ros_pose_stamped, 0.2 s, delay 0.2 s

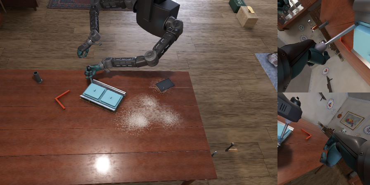R 618 -260 148, 42 0 -91, 91 0 42, 3, tips 17 34 106, 18 60 108, 6 43 74, -10 40 66. L 748 -39 177, 93 37 -7, -36 93 6, 0, tips 36 -61 104, 19 -34 73, 5 -33 72, -9 -30 66. Base. Camera 1317 882 1419, -49 -35 -80, -66 74 8
right_pose: {position: {x: 0.6184, y: -0.2599, z: 0.1477}, orientation: {x: 0.691, y: 0.690, z: 0.153, w: 0.152}}
right_gripper: {position: 0.0025}
right_thumb: {thumb_x: 0.0174, thumb_y: 0.0341, thumb_z: 0.1064}
right_index: {index_x: 0.0180, index_y: 0.0600, index_z: 0.1082}
right_middle: {middle_x: 0.0060, middle_y: 0.0432, middle_z: 0.0741}
right_ring: {ring_x: -0.0100, ring_y: 0.0397, ring_z: 0.0663}
left_pose: {position: {x: 0.7478, y: -0.0395, z: 0.1767}, orientation: {x: -0.116, y: 0.721, z: 0.146, w: 0.667}}
left_gripper: {position: 0.0000}
left_thumb: {thumb_x: 0.0360, thumb_y: -0.0606, thumb_z: 0.1042}
left_index: {index_x: 0.0193, index_y: -0.0341, index_z: 0.0726}
left_middle: {middle_x: 0.0051, middle_y: -0.0333, middle_z: 0.0718}
left_ring: {ring_x: -0.0087, ring_y: -0.0301, ring_z: 0.0662}
base: {forward: 0.0000, left: 0.0000, turn_left: 0.000}

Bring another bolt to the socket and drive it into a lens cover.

right_pose: {position: {x: 0.6181, y: -0.2597, z: 0.1476}, orientation: {x: 0.691, y: 0.690, z: 0.153, w: 0.152}}
right_gripper: {position: 0.0024}
right_thumb: {thumb_x: 0.0175, thumb_y: 0.0347, thumb_z: 0.1064}
right_index: {index_x: 0.0180, index_y: 0.0597, index_z: 0.1079}
right_middle: {middle_x: 0.0059, middle_y: 0.0432, middle_z: 0.0742}
right_ring: {ring_x: -0.0100, ring_y: 0.0397, ring_z: 0.0656}
left_pose: {position: {x: 0.7449, y: -0.0417, z: 0.1744}, orientation: {x: -0.116, y: 0.722, z: 0.146, w: 0.666}}
left_thumb: {thumb_x: 0.0348, thumb_y: -0.0631, thumb_z: 0.1029}
left_index: {index_x: 0.0206, index_y: -0.0441, index_z: 0.0576}
left_middle: {middle_x: 0.0047, middle_y: -0.0433, middle_z: 0.0568}
left_ring: {ring_x: -0.0090, ring_y: -0.0419, ring_z: 0.0550}
